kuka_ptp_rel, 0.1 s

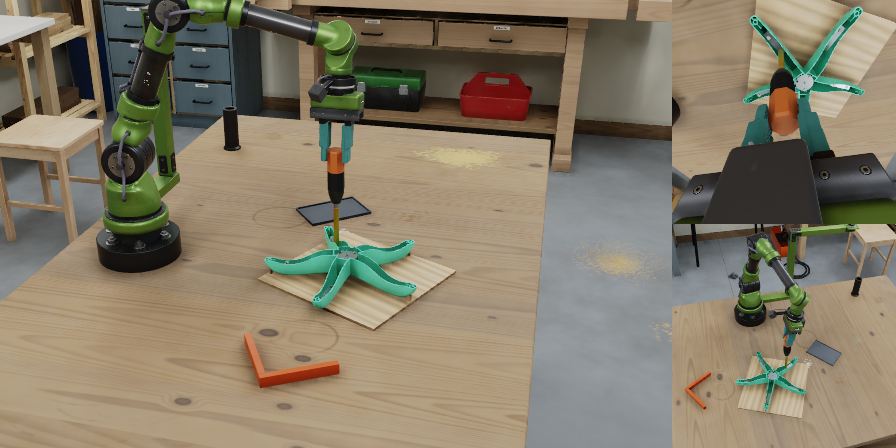R joints -9 16 8 91 -37 91 -98, 403 76 228, 0 -14 -99, 100 0 0, 31. Camera 788 -1380 809, -23 87 -44, 97 25 -1

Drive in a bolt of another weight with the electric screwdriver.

PTP_REL {A1 -0.05, A2 -0.01, A3 0.03, A4 0.26, A5 0.10, A6 -0.29, A7 0.25}
GRIP(21.2)
